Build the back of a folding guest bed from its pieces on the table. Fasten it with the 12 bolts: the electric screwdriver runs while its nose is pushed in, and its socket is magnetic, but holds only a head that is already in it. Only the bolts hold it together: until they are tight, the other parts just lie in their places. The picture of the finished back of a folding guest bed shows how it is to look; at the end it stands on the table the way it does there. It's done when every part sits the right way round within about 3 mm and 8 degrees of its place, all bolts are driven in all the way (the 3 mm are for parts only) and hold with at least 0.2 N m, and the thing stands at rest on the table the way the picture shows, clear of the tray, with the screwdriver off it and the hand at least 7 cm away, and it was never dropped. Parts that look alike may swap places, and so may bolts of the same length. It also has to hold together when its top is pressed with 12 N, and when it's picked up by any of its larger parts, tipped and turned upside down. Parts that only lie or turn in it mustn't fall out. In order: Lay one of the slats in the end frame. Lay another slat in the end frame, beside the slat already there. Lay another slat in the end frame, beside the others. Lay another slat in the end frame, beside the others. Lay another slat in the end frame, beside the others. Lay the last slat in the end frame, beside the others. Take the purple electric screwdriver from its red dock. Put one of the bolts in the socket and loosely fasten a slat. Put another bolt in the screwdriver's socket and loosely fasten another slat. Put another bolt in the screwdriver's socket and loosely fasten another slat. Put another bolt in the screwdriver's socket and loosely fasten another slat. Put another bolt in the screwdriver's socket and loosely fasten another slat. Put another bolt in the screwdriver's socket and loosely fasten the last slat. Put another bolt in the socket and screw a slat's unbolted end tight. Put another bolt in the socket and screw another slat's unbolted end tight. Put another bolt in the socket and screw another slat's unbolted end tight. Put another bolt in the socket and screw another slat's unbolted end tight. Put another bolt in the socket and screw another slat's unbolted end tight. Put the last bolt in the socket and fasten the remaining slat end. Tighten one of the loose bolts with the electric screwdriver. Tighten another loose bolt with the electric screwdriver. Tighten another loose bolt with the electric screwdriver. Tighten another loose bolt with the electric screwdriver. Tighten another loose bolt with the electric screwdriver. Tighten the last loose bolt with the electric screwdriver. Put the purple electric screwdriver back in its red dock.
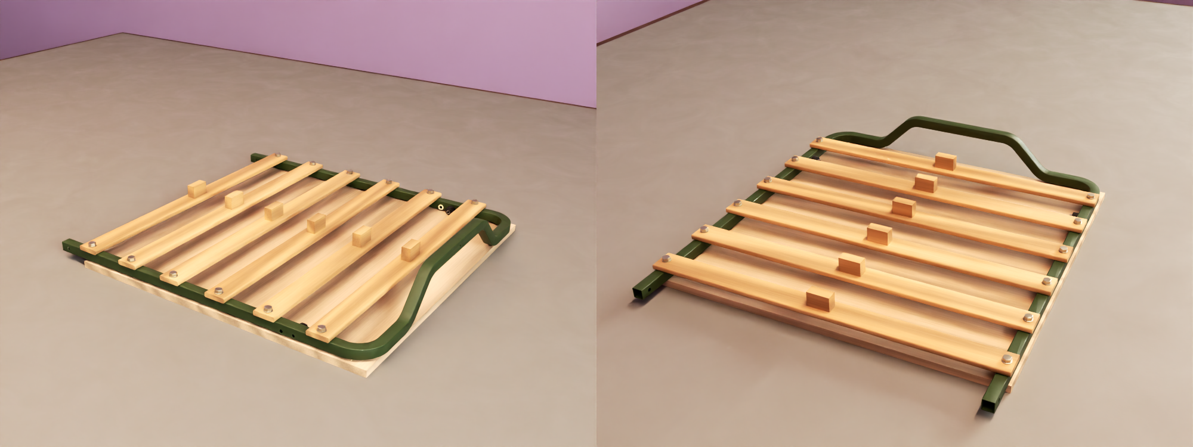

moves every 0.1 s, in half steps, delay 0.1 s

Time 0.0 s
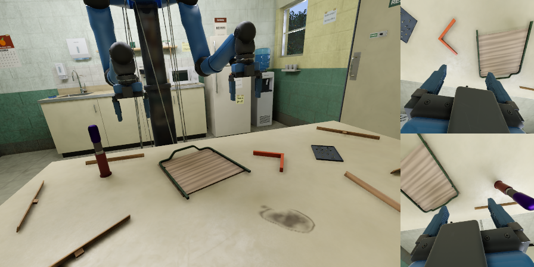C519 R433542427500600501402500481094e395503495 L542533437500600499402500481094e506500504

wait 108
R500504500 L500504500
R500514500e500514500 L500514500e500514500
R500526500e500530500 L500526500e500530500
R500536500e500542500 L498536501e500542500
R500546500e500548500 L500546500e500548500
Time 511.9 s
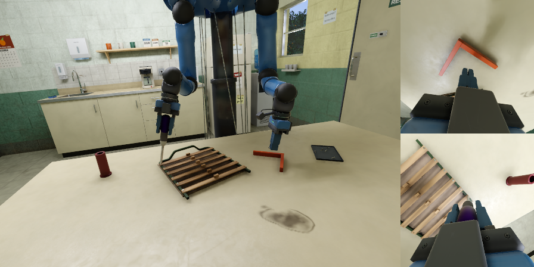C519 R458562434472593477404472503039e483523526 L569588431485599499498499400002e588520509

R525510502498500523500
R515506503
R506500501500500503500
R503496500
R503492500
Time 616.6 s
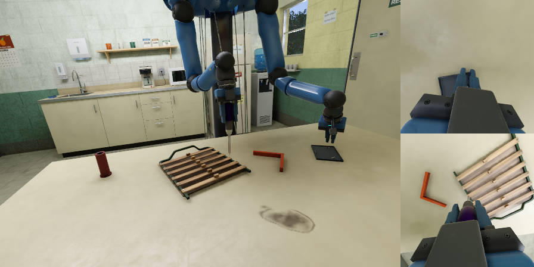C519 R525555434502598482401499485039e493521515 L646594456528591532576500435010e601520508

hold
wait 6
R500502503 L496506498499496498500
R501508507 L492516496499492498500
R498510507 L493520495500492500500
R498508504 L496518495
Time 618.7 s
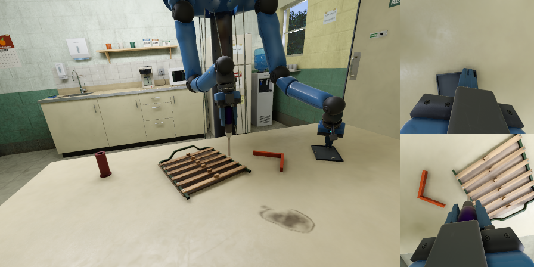C519 R525559435502598482401500485039e492521517 L644600454526591533580499439001e602518504

hold
hold
hold
hold
hold
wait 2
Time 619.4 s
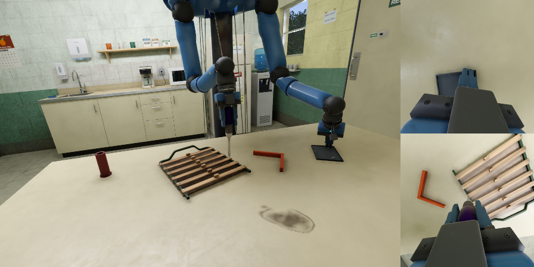C519 R525559435502598482401499485039e492521517 L645600454526591533580499439002e602518504

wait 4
R501502502
R501504502
R500504500
hold
hold
hold
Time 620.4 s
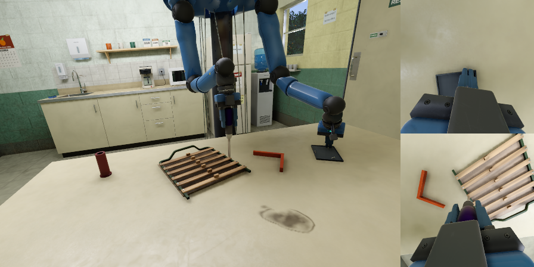C519 R525560435502598482401500485039e492521517 L645600454526591533580499439002e602518504

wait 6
R502500499
R503500497
hold
R502500496
hold
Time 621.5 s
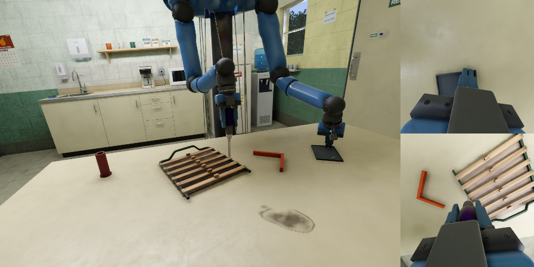C519 R525560435502598482401499485039e492521517 L645600454526591533580499439002e602518504

hold
hold
hold
R498500501
hold
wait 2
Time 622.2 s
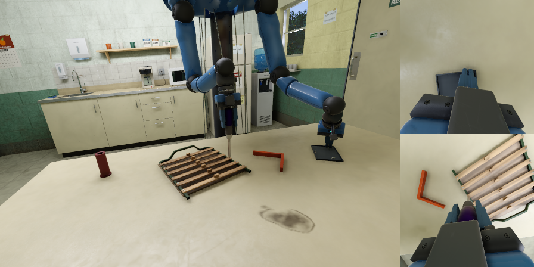C519 R525560435502598482401500485039e492521517 L645600454526591533580499439002e602518504

hold
hold
hold
hold
hold
hold
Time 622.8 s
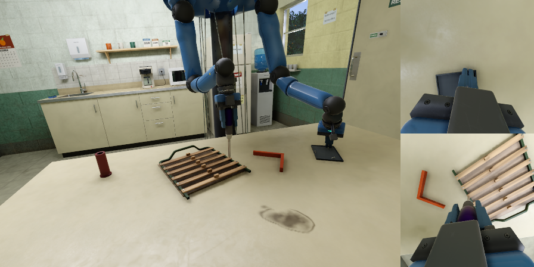C519 R525560435502598482401500485039e492521517 L645600454526591533580499439002e602518504

hold
hold
hold
hold
hold
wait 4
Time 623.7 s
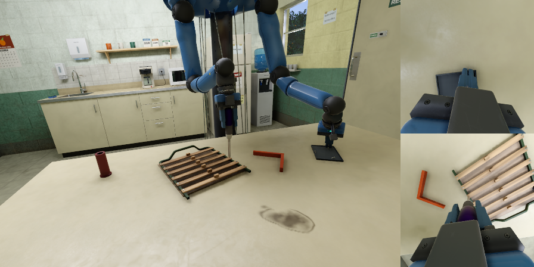C519 R525560435502598482401500485039e492521517 L645600454526591533580499439002e602518504

hold
hold
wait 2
R500502500 L498492501
R500504500 L493474498500502503500
R498506501 L473464489498510507500
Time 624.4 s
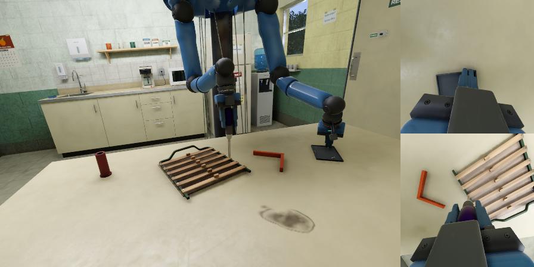C519 R525560435502598482401500485039e492521517 L644599455526591533580499439002e602519505

R498508501 L444468482496520511500
R498510501 L424472477493526514500
L417474475491528518500
R500510500 L417474472492528519500
R500510500500500500500 L419476474492528519500
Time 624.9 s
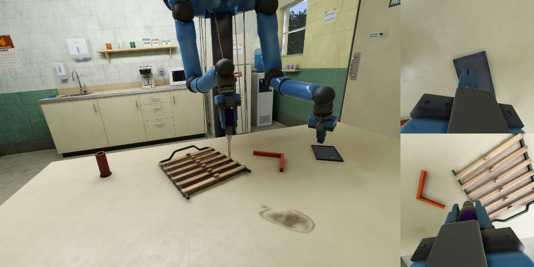C519 R525561435502598482401500485039e492521517 L629591449522595523567503425002e597521511

R500510500 L417480475492530519500
L416484476492530519500
R500512500 L416490473492528519500
R500514500 L415494472492528519500
L417498472492528519500
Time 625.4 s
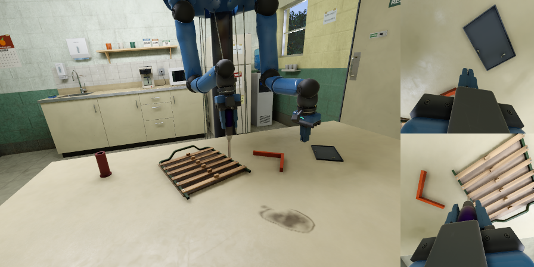C519 R525561435502598482401499485039e492521517 L606586442510599511543506410002e593522514

R500514500 L419502474492530519500
L419506474492530519500
L417506475492528519500
R500514500 L420506478491526518500
L427506480493524516500
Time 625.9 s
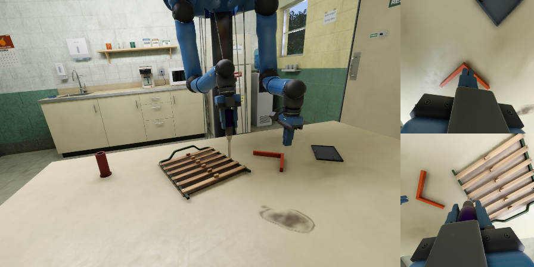C519 R525562435502598482401499485039e492521517 L583586435495600503515504401002e590521512

L443506485494520515500
L460502486496514511500
L477500491497508505500
hold
L499502498
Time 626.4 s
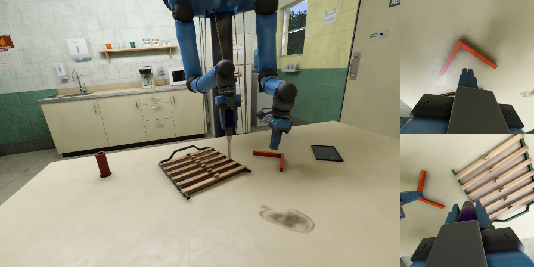C519 R525562435502598482401499485039e492521517 L569587431485599499498499400002e588520509

L500502500
hold
hold
hold
hold
